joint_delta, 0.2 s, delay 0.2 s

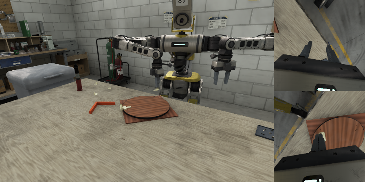R joints 98 35 -106 127 -92 76 139, 321 -92 106, 2 2 -100, 73 68 3, 0. L joints 103 76 -97 132 -84 92 -95, 320 279 171, 0 0 -100, -49 87 0, 49. Torso joints 356. Base. Camera 1301 225 481, -84 -40 -37, -42 91 -4

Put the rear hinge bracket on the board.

R475491459488463477564501 L501500491501495494500500 T504 B500500500
